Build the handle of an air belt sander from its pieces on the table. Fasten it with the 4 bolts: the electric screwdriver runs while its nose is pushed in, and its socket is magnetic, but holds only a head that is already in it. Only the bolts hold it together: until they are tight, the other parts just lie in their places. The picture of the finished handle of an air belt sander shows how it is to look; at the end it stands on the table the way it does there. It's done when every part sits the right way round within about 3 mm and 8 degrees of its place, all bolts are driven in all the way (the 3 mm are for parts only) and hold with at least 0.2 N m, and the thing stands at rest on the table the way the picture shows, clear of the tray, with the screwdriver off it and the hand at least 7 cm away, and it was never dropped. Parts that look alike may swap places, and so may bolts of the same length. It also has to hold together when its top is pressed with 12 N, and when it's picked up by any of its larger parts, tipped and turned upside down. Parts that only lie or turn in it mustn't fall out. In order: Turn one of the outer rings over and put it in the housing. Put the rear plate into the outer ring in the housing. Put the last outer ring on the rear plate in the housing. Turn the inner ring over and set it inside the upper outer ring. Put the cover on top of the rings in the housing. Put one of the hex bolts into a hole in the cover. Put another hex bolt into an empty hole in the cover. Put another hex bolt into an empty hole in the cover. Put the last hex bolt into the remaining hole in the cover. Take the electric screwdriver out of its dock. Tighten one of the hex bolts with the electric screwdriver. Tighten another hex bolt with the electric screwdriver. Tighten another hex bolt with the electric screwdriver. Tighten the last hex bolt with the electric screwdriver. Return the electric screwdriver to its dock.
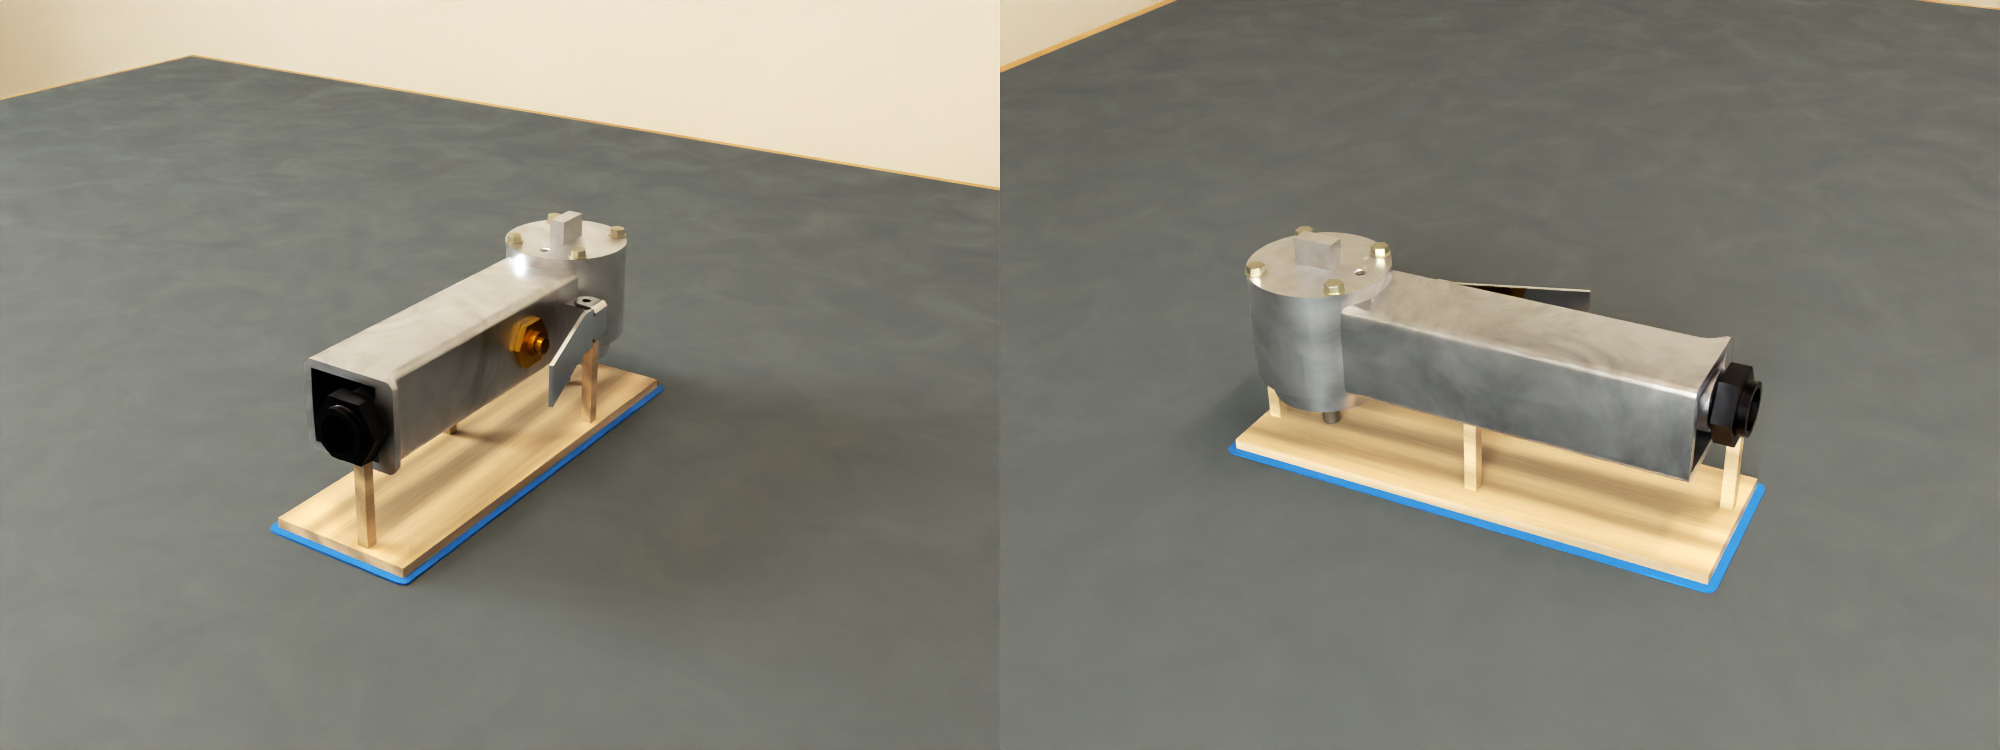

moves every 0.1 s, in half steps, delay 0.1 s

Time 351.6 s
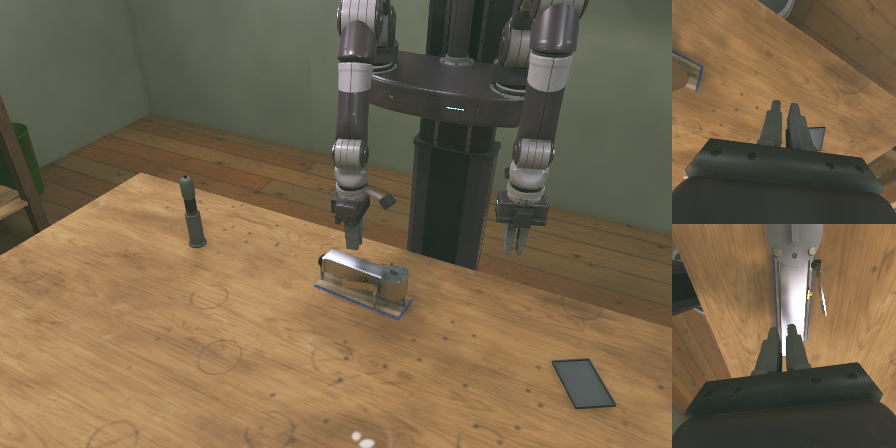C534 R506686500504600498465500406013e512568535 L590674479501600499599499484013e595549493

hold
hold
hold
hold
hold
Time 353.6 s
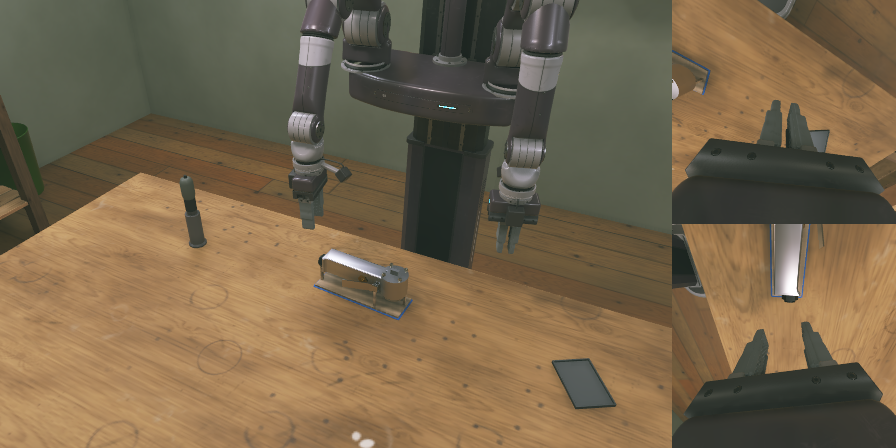C534 R482674510503600498471499404049e496559545 L588675480500600500599500484013e591549496

R410456539500494502500
R412458539502494502500
R410458537502492504500
R410458535502492504500
R414456533502492502500
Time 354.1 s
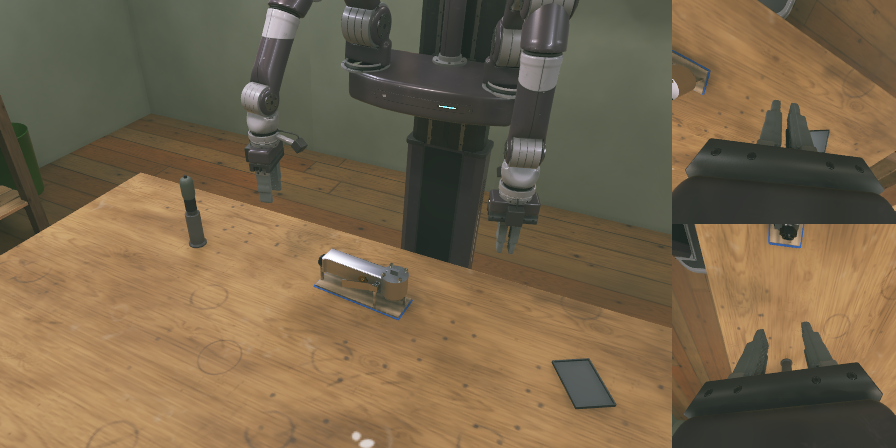C534 R457663520502600498477498403049e483551555 L588675480500600500599500484013e591549496

R416458535502490502500
R414460537502490502500
R412466539502490502500
R410476539502488502500
R406486539502486502500
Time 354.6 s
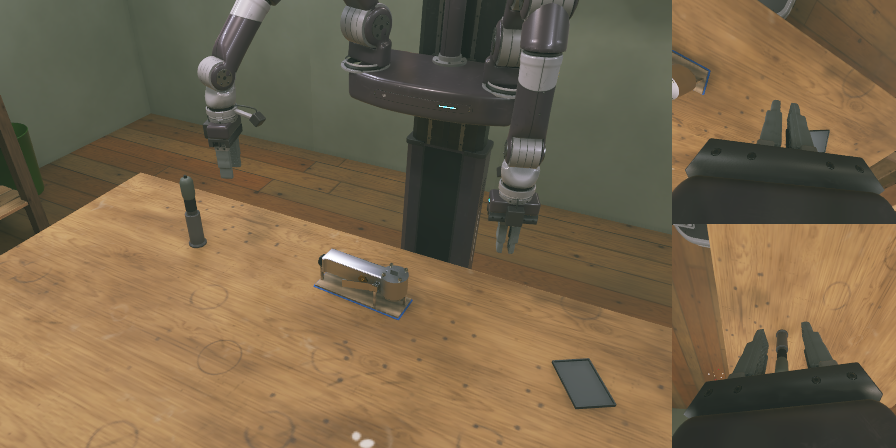C534 R433653530502600499487499401049e473548563 L588675480500600500599500484013e591549496

R406496539500484502500
R410508537500484504500
R418518532502486504500
R433522528502488502500
R453524521500492502500
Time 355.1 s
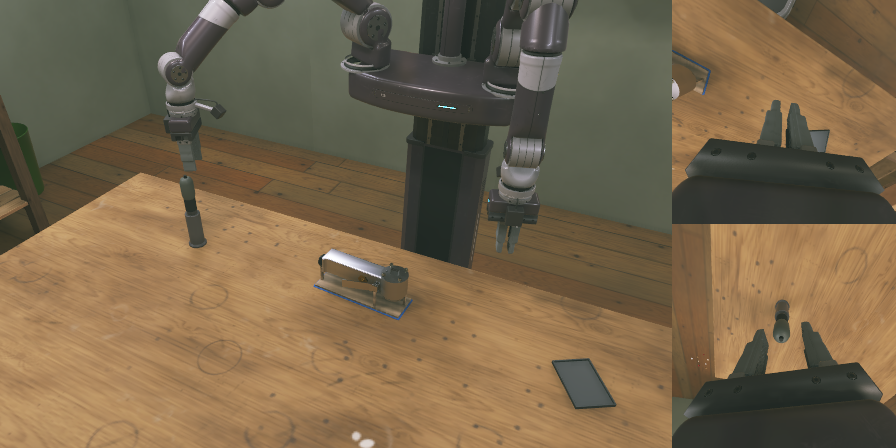C534 R409654540501600500501500400049e459557568 L588675480500600500599500484013e591549496

R473522513500494502500
R490516505
R500510502
hold
hold
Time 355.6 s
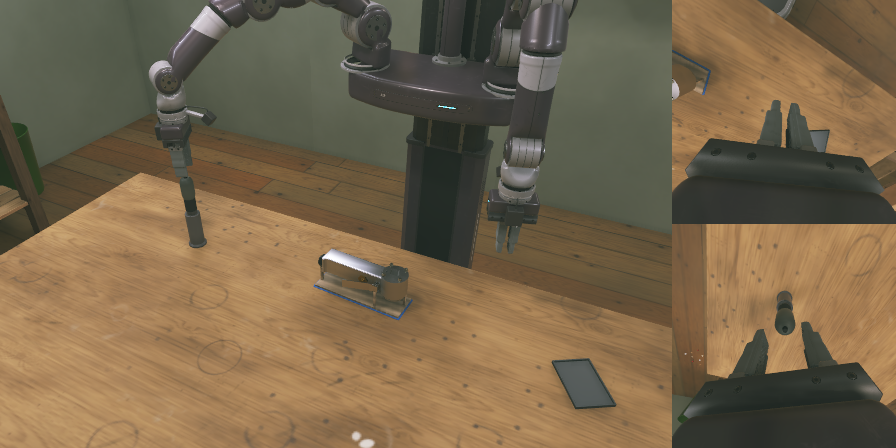C534 R403660542501600500505500400049e454564569 L588675480500600500599500484013e591549496

hold
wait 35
R500500500
R500506500
R500514502500500502500
R500524502
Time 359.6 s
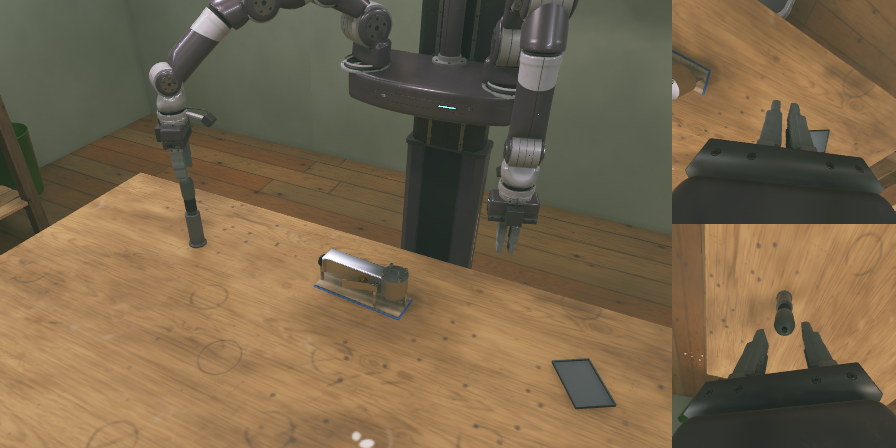C534 R403660542501600500504500400049e454565568 L588675480500600500599500484013e591549496

R502532502
R502536502
R504538502
R502536502
R500526502
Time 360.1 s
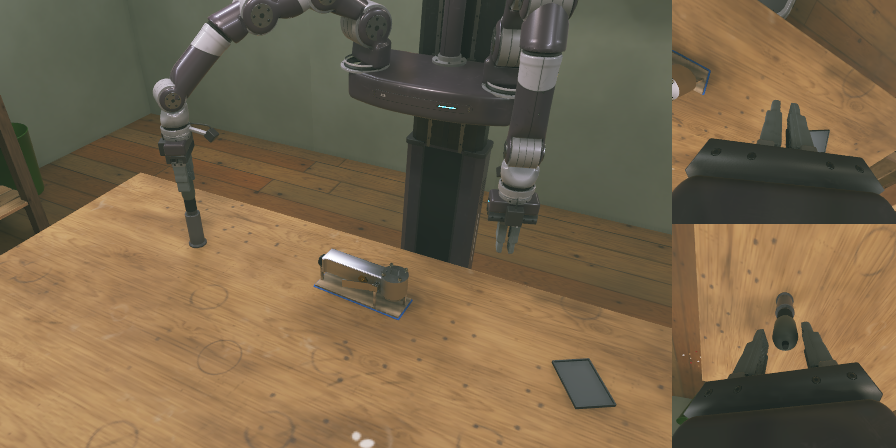C534 R403671542500600500504500400049e453571568 L588675480500600500599500484013e591549496

R502516502
R502506500
hold
hold
R502498502498500500460
R502498502498500500460
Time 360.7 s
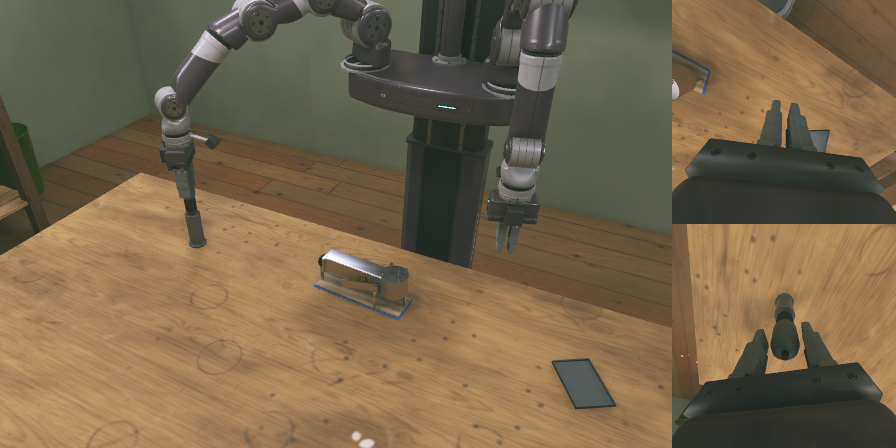C534 R403674542500600500504500400049e452575567 L588675480500600500599500484013e591549496

R500498502500500500460
hold
hold
hold
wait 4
R502494502
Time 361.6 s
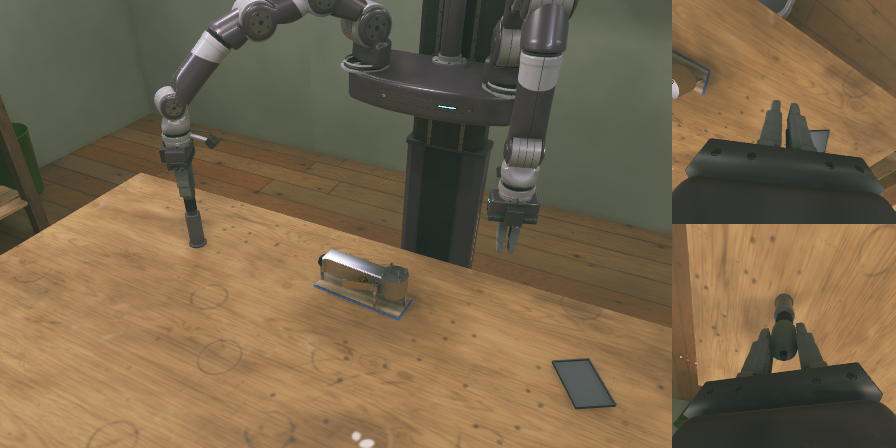C534 R403674542500600499504499400035e452575568 L588675480500600500599500484013e591549496

R502488502
R500474502
R502460500
R504446500
R504438502
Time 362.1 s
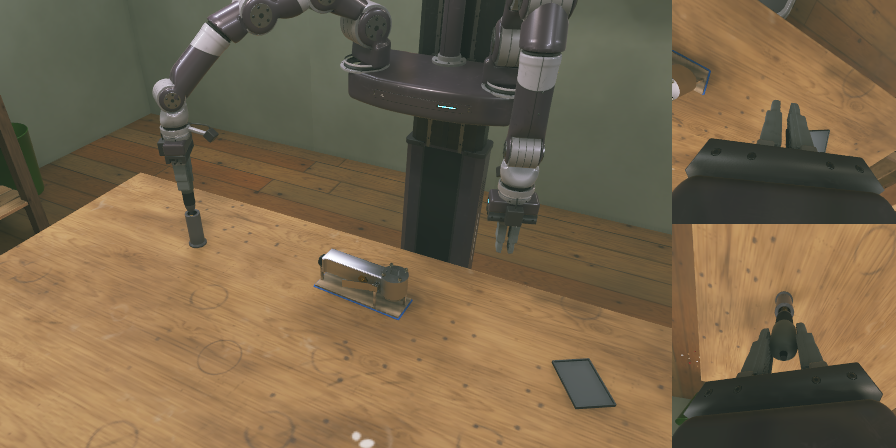C534 R403668542500600500505500400035e453571568 L588674480500600500599499484013e591549496

R504432502
R502432502e506452504
R504434500
R508438496500498500500
R521446489500494500500e516454495
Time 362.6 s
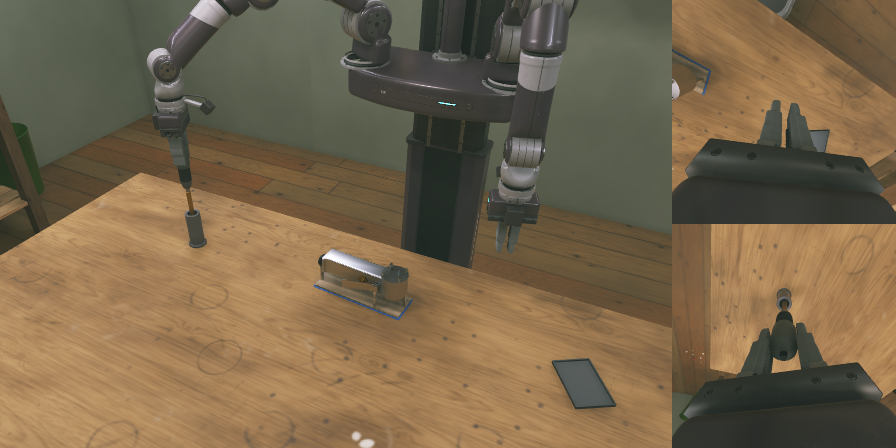C534 R403651542500600500505500400035e455558569 L588675480500600500599499484013e591549495

R539456480500488500500 Le500502508
R557472473500482500500e531460484
R576486466500476500500
R584488459500472500500
R594498457500468498500
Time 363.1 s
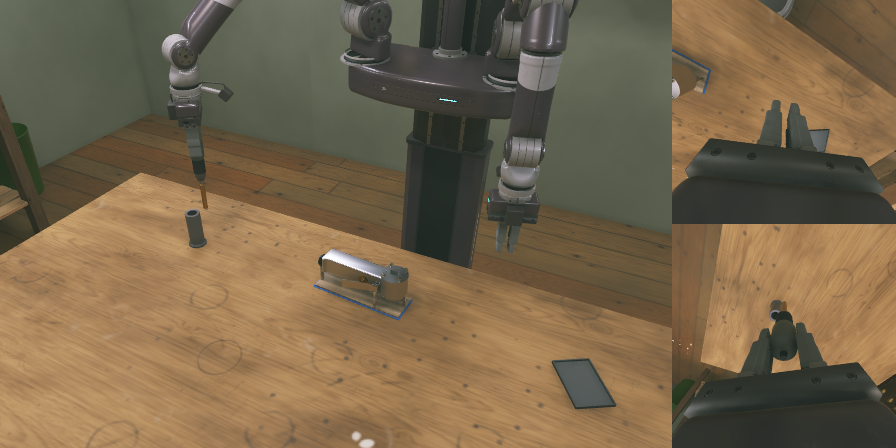C534 R418644534499600500521500402035e463546566 L588674480500600500599499484013e591549495

R594494455500468498500
R596496455500466498500
R592498455500466498500
R592498455500466498500
R590496457500464500500
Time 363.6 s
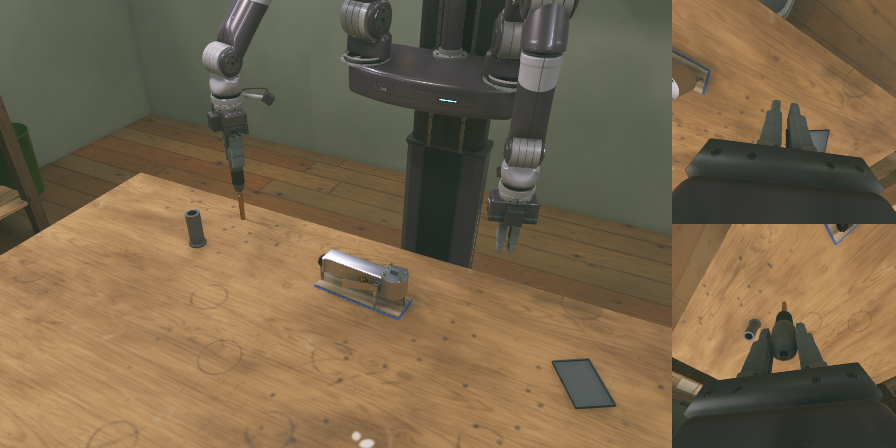C534 R443644521500600500551500414035e477540560 L588675480500600500599500484013e591549495

R588496457500464500500
R590496457500464498500
R590494455500462498500
R592496455500462498500
R594496457500464498500
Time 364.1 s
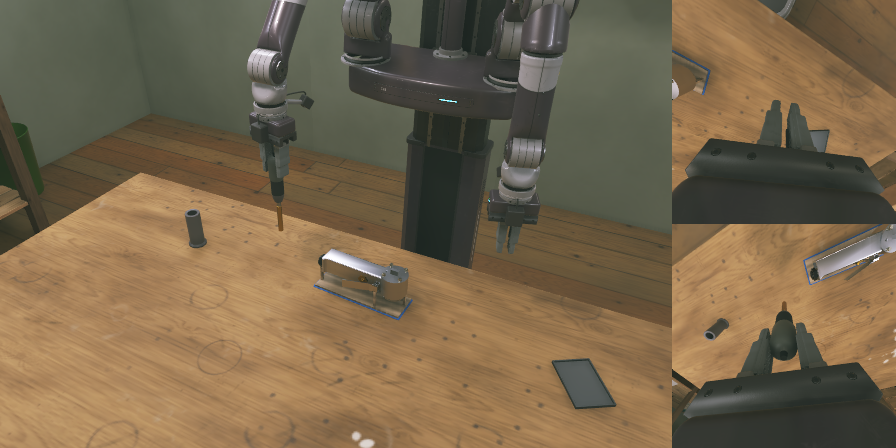C534 R467643508500600500577501437035e490537553 L588675480500600500599500484013e591549495

R592496457500464498500
R590496453498464498500
R588496453498464498500
R588496451498464500500
R590496451500464500500
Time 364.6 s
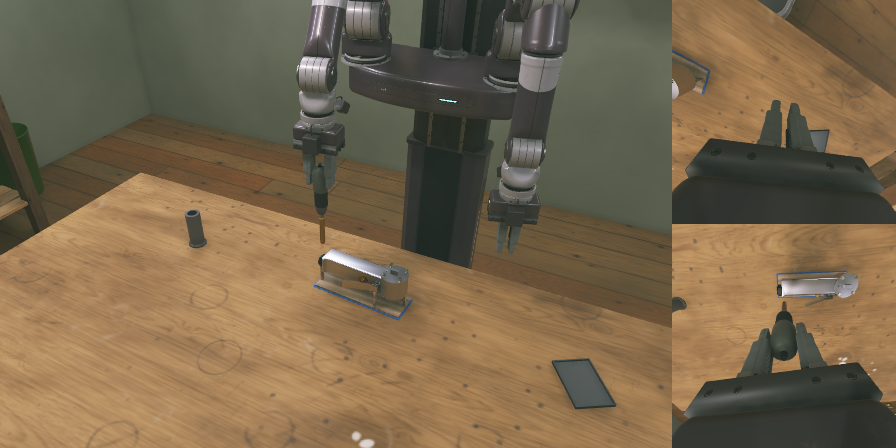C534 R492643495500600500594500467035e503538546 L588675480500600500599500484013e591549495

R592496453500466498500
R592496455498468498500
R588498457498470498500
R576502464498472498500
R561508471498478500500
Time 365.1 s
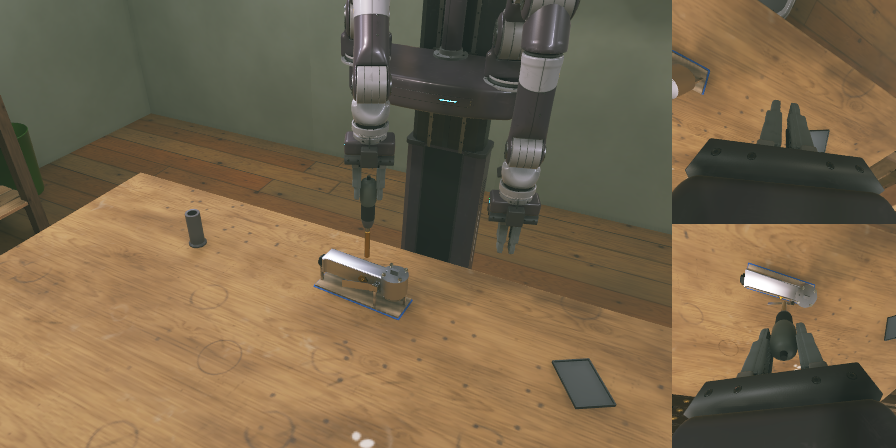C534 R517643482500600501600500497035e516544539 L589675480500600500599500484013e591549495

R541514480498486500500
R521518489
R506518498500498498500
R500512502
R498506502
